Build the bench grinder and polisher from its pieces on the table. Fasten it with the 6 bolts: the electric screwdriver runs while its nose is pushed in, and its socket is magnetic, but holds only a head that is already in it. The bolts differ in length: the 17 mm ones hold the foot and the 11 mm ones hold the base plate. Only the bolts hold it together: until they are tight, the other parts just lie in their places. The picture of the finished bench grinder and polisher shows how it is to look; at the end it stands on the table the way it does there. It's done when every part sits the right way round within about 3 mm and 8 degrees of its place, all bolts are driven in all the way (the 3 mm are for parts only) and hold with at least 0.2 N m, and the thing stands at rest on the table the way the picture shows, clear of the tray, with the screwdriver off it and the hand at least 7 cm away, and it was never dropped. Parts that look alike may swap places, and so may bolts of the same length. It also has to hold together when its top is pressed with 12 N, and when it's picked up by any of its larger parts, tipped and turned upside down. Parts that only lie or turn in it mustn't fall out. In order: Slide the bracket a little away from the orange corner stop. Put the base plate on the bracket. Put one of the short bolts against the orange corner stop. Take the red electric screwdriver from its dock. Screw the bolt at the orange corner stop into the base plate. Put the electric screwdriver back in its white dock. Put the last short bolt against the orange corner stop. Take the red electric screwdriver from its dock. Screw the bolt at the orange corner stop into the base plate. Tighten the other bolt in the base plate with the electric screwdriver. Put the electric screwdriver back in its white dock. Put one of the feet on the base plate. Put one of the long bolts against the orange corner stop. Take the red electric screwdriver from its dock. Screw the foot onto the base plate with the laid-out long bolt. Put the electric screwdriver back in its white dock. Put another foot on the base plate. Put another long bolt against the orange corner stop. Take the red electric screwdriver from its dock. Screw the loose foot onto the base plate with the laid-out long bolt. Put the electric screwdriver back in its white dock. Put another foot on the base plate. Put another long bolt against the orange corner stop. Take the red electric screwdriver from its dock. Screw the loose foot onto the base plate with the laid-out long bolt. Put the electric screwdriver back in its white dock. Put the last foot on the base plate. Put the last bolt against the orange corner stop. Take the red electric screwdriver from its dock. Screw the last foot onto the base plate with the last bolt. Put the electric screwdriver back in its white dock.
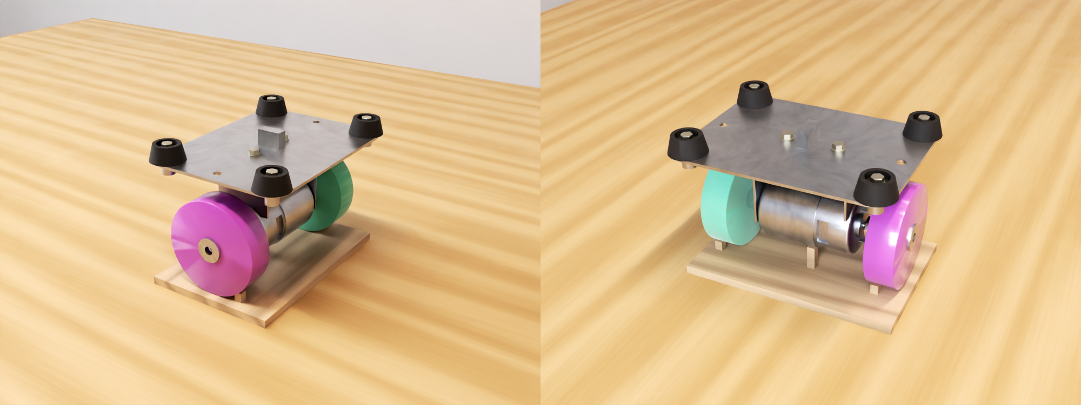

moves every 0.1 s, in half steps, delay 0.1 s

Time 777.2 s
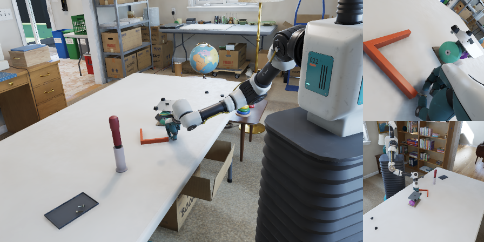C525 R481669560499600502459498591004t517533606i518561608m507544574r490540566l479539560e572607549

R511450504
R510454502500500500500
R508466500
R505482497
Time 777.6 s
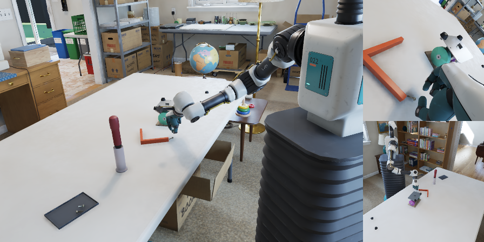C525 R483660561498600502459497591004t517533606i518561608m507544574r490540566l479539560e572597558

hold
hold
R500496498
hold
hold
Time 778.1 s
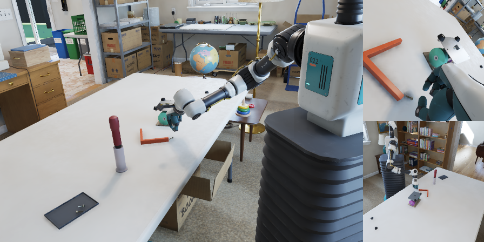C525 R483659561498600502459498591004t517533606i518561608m507544574r490540566l479539560e572596559

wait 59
Rt500499502i499501503
Rt501493509i499510511m499501509
Rt501478517i500525517m498514535
Rt500465515i503537513m498538547
Rt498465507i506531504m499558536
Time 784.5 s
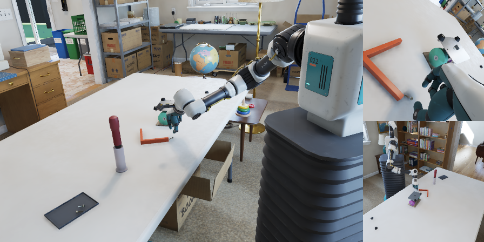C525 R483659561498600502459498591048t518511624i518589626m505558611r490540566l479539560e572596559

Rt498477500i506514499m502541515
Rt498490498i504505498m502524501
Rm501510499
hold
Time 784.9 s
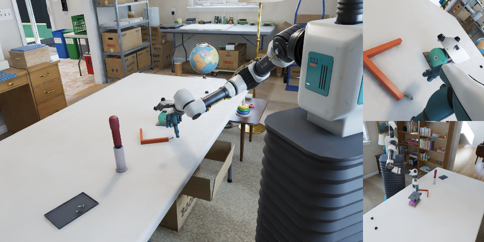C525 R483659561498600502459498591096t516488623i524604624m506604625r490540566l479539560e572596559

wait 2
Rt500502500i500497501m500497500
R497492495500498500500t500504501i499494502
R491486492498496500500t500514504i499488503m500491501r500500498l500500498
R479478483498492500500t500523504i499484502m500487501r500500497l501500497
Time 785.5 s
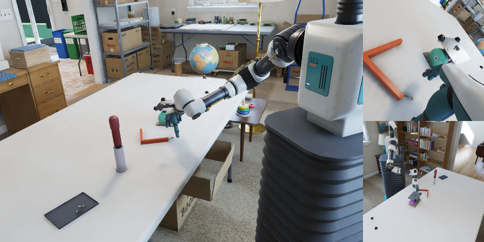C525 R482658561499600501458498591091t515494625i523598626m506601625r490540566l479539559e571595559

R467470473496488501500t500533503i499481501m500483500r500500497
R453460462493482503500t501528500i500485499m500486499r500500497l501501497
R442450456491478502500t501521496i500489498m500489498r500500497
R435444450491474502500t499482498i501502499m500502501r500500499l500500499
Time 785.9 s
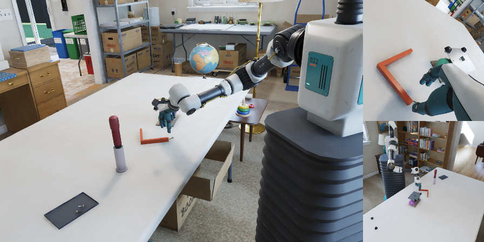C525 R473651553498600497447502585035t516529626i523577626m506582625r490540562l479540555e566596556

R435440448491470502500t499484498i501503499m500498500r500500502l500499504
R438436445491468504500t499481499i501509500m500504501
R438434443493466505500m500502500r500500502l500500503
R441432441495464505500r500500502
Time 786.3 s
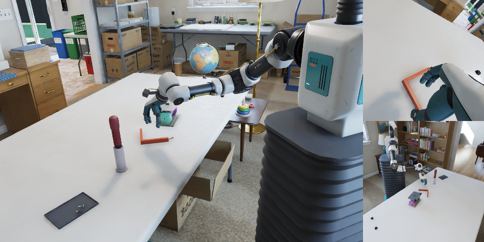C525 R459638542497599490429505570061t515509625i524585626m506585626r490540564l479539559e557599550

R444432442497462505500r500500502
R448430443497460505500r500500502
R452430443497458504500
R455430440499454506500
